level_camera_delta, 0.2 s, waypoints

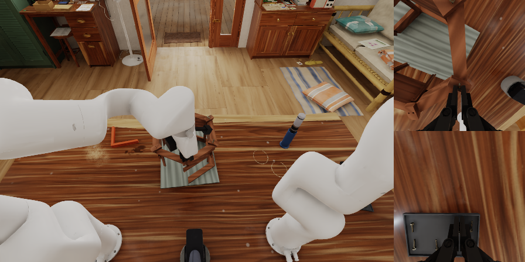R 652 766 363, -20 98 2, 17 1 99, 2. L -44 585 375, 0 100 0, 53 0 -85, 6. Camera 804, 0 77 64, 100 0 0

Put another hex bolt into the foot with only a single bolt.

R500467502492509498498 L500504500500500500494
